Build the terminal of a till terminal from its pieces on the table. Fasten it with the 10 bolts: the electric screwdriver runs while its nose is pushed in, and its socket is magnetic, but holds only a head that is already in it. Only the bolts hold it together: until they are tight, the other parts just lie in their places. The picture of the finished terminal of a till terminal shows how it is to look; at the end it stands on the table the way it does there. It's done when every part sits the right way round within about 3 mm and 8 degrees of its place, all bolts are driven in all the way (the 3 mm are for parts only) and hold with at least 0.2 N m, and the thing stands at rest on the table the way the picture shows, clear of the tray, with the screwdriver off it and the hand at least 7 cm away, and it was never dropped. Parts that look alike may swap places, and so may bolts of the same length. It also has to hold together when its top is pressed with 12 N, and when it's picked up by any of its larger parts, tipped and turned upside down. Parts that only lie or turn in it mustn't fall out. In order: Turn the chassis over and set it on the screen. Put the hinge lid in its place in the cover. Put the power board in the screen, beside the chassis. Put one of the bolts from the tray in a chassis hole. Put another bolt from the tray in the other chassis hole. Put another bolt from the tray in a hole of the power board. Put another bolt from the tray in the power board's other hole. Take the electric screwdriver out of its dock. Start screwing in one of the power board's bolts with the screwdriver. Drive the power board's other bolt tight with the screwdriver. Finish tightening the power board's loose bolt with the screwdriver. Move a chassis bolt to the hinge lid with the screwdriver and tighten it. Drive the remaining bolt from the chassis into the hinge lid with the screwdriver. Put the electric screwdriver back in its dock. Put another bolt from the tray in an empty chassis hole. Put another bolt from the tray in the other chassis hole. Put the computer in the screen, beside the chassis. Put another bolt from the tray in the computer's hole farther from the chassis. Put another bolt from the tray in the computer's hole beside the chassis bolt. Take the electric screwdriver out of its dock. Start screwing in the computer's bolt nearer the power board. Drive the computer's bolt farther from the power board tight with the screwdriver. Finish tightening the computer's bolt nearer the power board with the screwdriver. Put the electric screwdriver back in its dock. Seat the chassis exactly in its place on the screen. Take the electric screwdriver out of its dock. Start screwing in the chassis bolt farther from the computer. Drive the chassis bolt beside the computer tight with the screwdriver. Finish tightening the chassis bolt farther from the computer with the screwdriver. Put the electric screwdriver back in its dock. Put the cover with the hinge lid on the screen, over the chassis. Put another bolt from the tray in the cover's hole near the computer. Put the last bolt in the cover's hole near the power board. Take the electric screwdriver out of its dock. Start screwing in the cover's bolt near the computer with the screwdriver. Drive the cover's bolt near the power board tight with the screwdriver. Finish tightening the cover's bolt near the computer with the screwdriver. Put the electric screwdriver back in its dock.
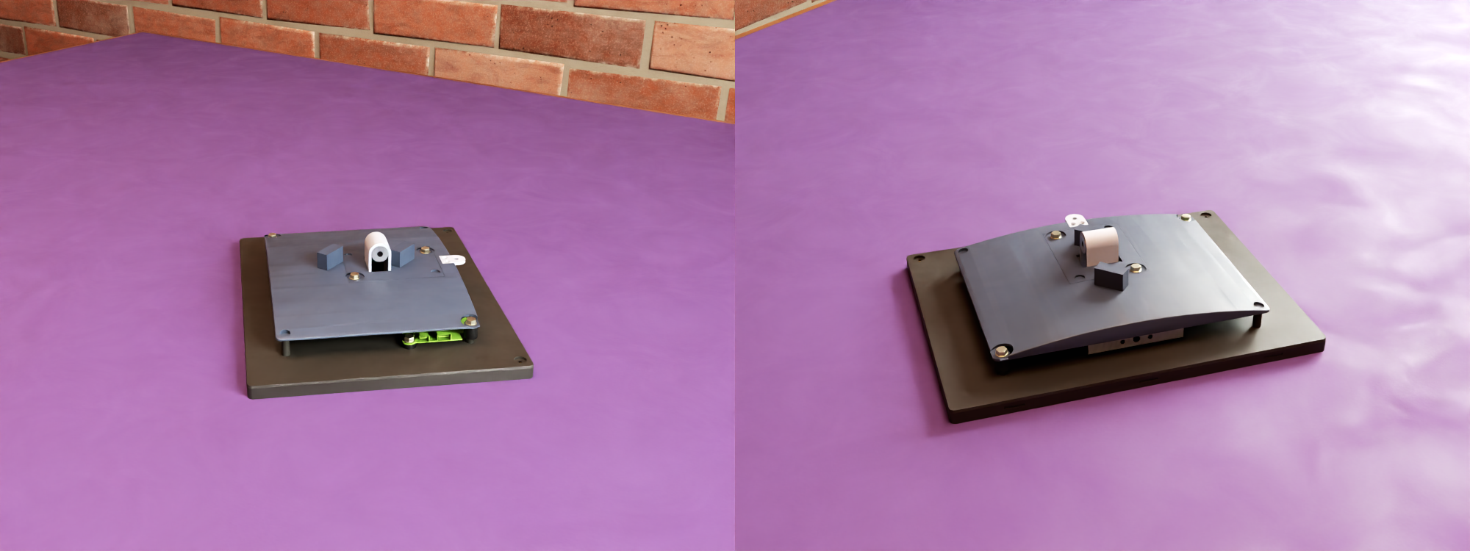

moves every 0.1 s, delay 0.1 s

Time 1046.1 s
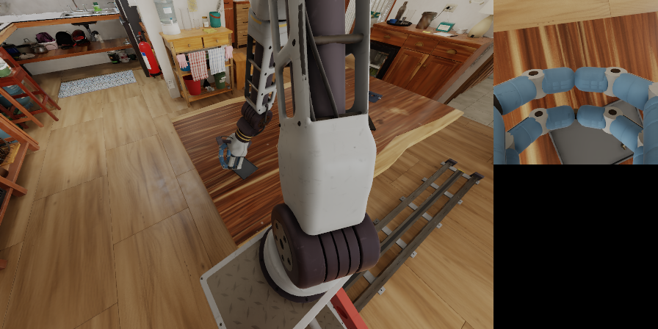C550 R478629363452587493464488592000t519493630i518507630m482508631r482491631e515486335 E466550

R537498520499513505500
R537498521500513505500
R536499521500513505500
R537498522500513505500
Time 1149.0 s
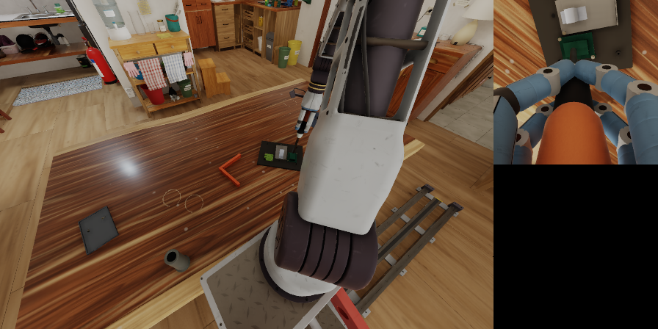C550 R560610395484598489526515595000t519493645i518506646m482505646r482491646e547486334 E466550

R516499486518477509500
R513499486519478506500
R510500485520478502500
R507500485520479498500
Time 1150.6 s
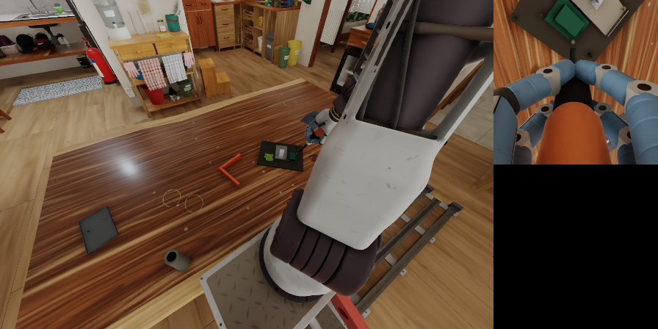C550 R567614384486593534451463579000t520493645i518506646m482505646r482491646e551478317 E466550

hold
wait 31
R498499500
R495498500
R493499500
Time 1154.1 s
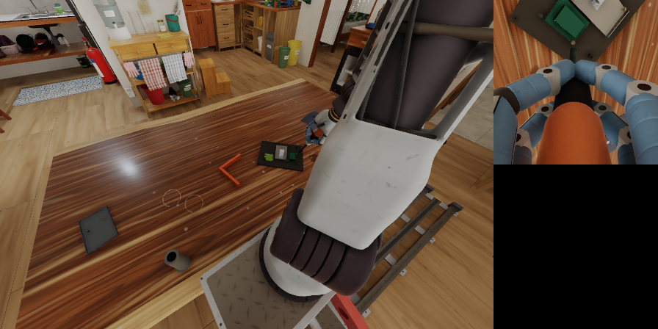C550 R567614384486593534451463579000t520493645i518506646m482505646r482491646e551478317 E466550

R494499500
R496499501
hold
hold
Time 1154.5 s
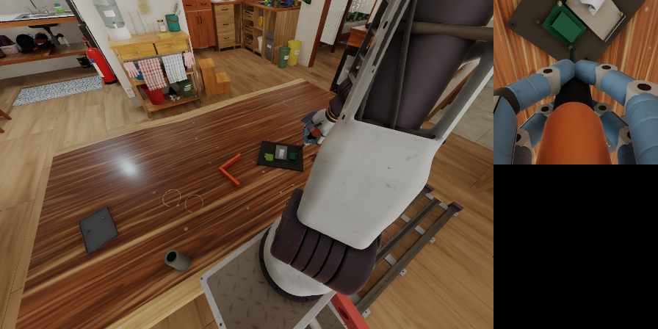C550 R565614385486593534451463579000t520493645i518506646m482505646r482491646e550477317 E466550

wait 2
R500500499
R500502499
R500504499
R500504500
hold
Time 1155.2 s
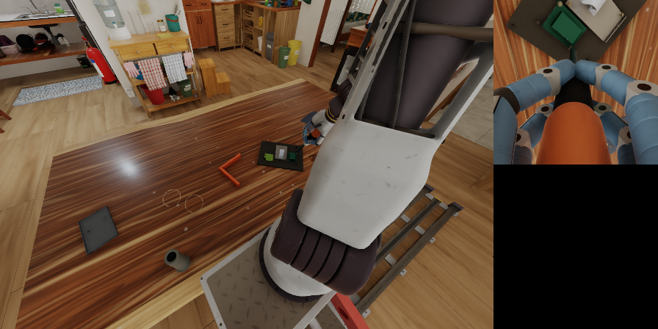C550 R565615385486593534451463579000t520493645i518506646m482505646r482491646e550478318 E466550

R500500499
hold
hold
hold
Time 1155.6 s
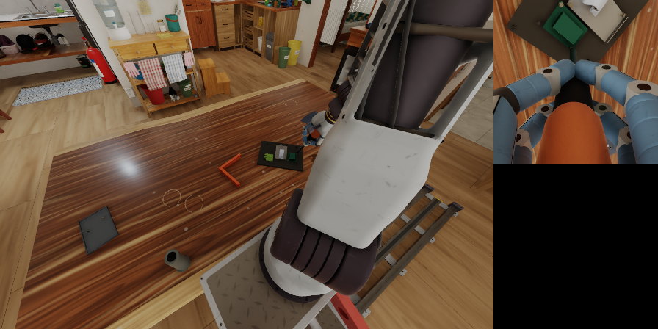C550 R565616384486593534451463579000t520493645i518506646m482505646r482491646e550478318 E466550

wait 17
R500500500
R500501500
R500502500
hold
hold
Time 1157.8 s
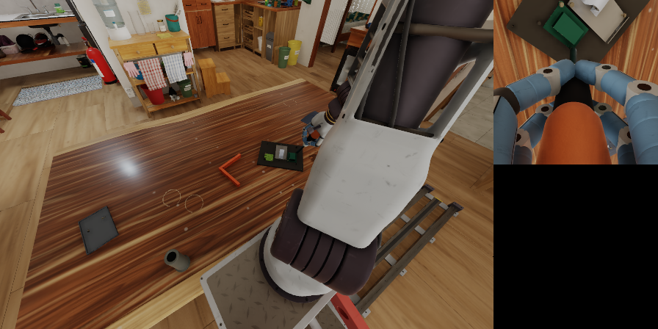C550 R565617384486593534451463579000t520493645i518506646m482505646r482491646e551478319 E466550

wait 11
R501499499
R501499498501501500500
R500499497502501500500
hold
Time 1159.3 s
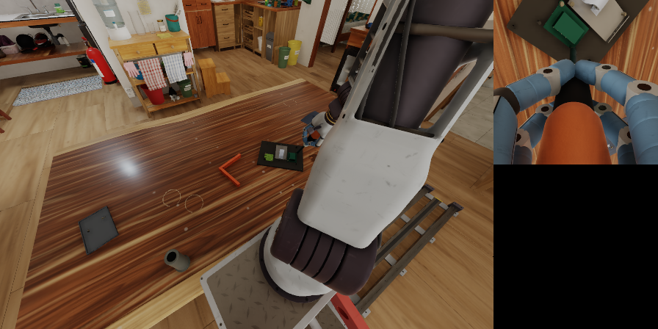C550 R565617384486593535452463579000t520493645i518506646m482505646r482491646e551478319 E466550

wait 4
R500500500
hold
R500500500
hold
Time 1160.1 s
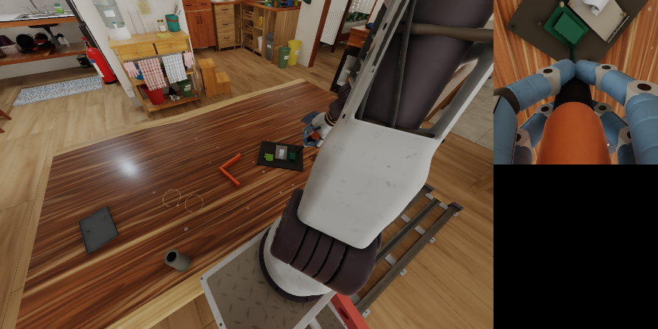C550 R565617384486592536452462579000t520493645i518506646m482505646r482491646e551478318 E466550

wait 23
R500500500
R500502500
R500503500
hold
hold
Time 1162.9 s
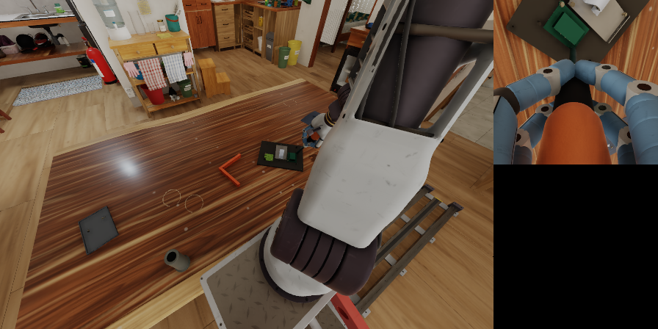C550 R565618384486592536452462579000t520493645i518506645m482505645r482491646e551478319 E466550

hold
hold
hold
hold
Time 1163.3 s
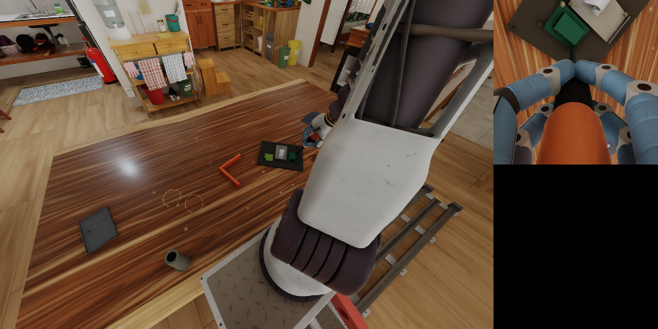C550 R565618384486592536452462579000t520493645i518506645m482505645r482491646e551478319 E466550

hold
hold
hold
hold
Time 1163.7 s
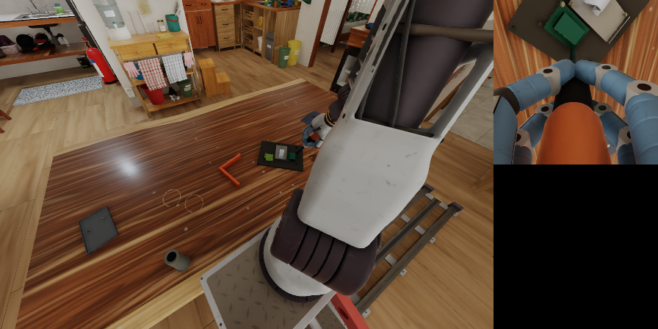C550 R565618384486592536452462579000t520493645i518506645m482505645r482491646e551478319 E466550

hold
hold
R499500501499500500500
R499500503498500499500
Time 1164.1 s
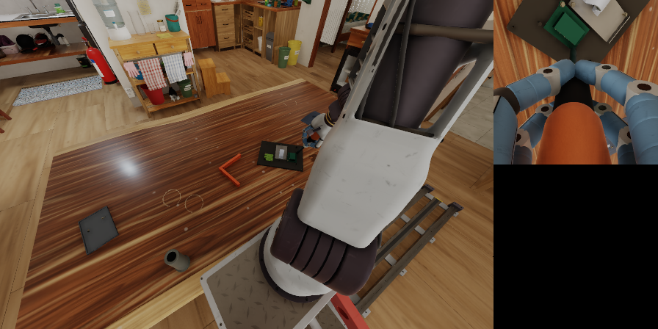C550 R565618384486592536452462579000t520493645i518506645m482505645r482491646e551478319 E466550

R498499505497500499500
R497499507496500499500
R497499508494500498500
R496499510493500498500
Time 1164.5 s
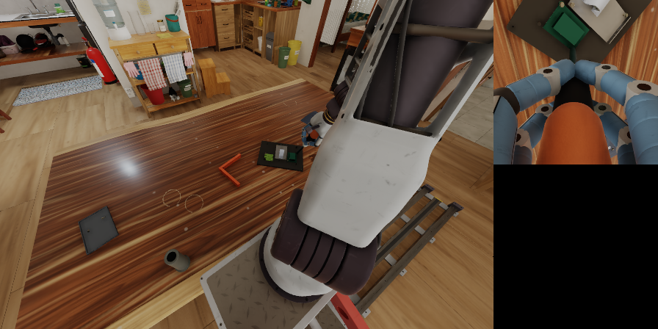C550 R564617386487594531452467581000t520493645i518506645m482505645r482491646e549479321 E466550

R495499511493500497500
R495499511493500497500
R496498512492500497500
R497498512492500497500
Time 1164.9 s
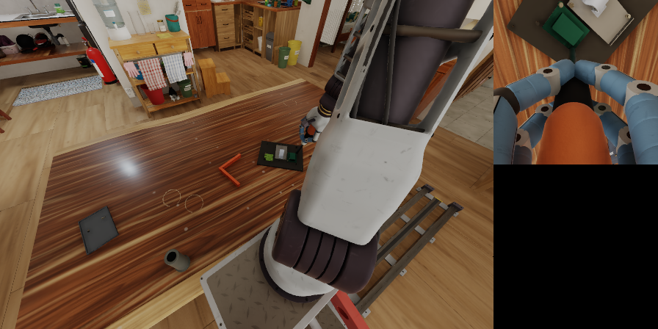C550 R563616389491597522450476584000t520493645i518505645m482505645r482491646e547480323 E466550

R496499512493500497500
R496500511493500497500
R496500511493500497500
R496501510494500498500
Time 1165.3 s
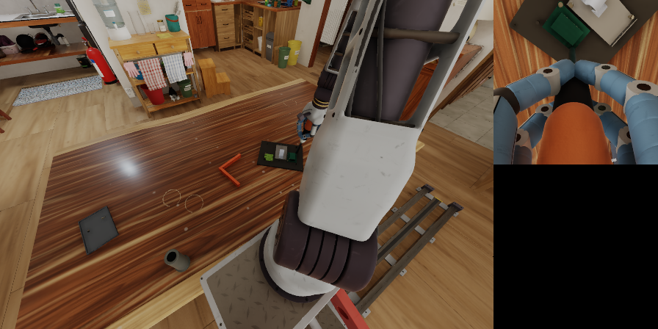C550 R561616393495599510450489586000t520493645i518505645m482505645r482491646e545482328 E466550

R496501508496501498500
R497501507497501498500
R498500505498500499500
R499501503499500499500
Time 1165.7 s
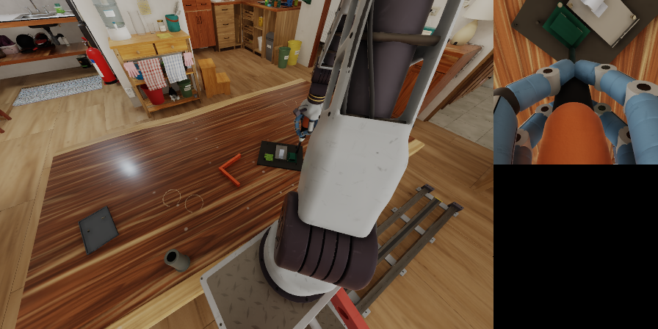C550 R560615396498600501450498587000t520493645i518505645m482504645r482491646e544485333 E466550

Rr500517492
hold
hold
hold
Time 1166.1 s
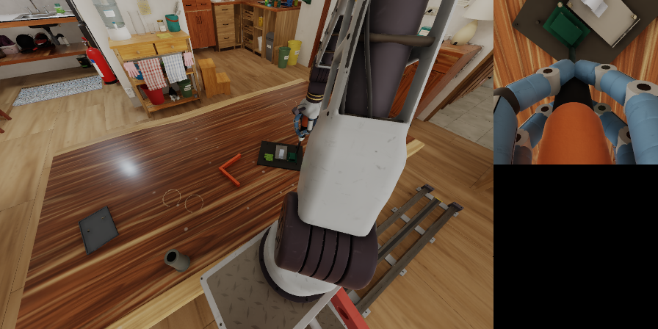C550 R560615396499600500450499587000t520493645i518505645m482504645r482491646e543485333 E466550

hold
hold
R501501500
hold
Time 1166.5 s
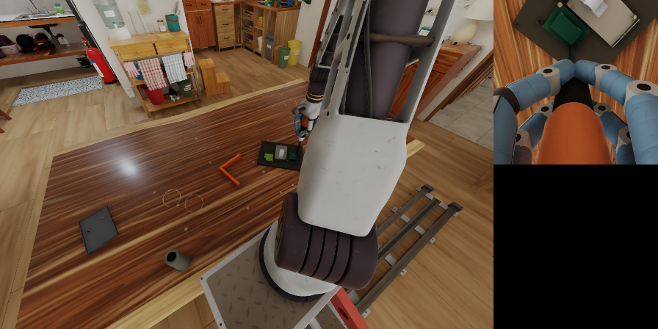C550 R560615396499600500450499587000t520493645i518505645m482504645r482491646e543485333 E466550

hold
hold
hold
hold
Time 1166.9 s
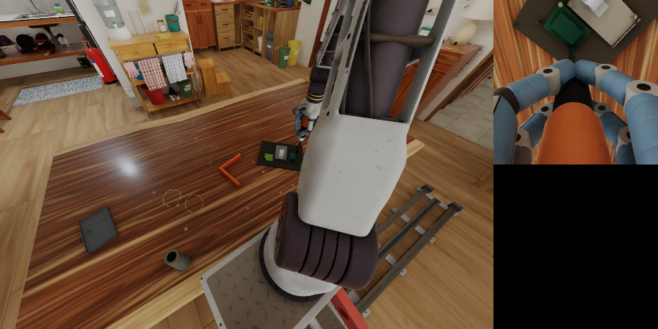C550 R560616396499600500450499587000t520493645i518505645m482504645r482491646e544485333 E466550

hold
hold
hold
hold
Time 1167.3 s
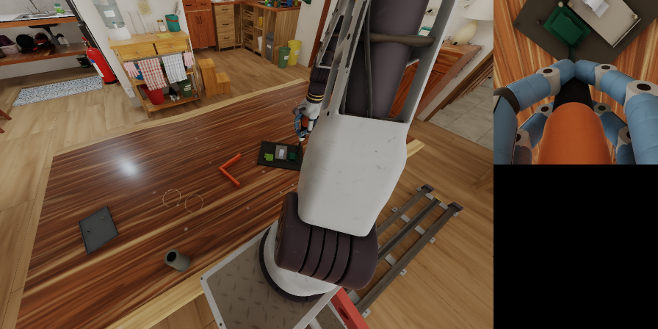C550 R560616396499600500450499587000t520493645i518505645m482504645r482491646e544485333 E466550

hold
hold
hold
hold
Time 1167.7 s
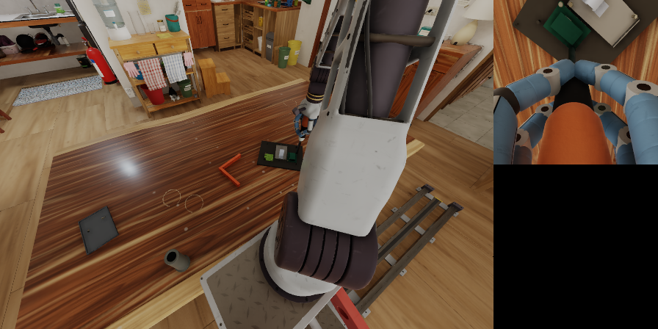C550 R560616396499600500450500587000t520493645i518505645m482504645r482491646e544485333 E466550

hold
R500500500
R500499500
hold
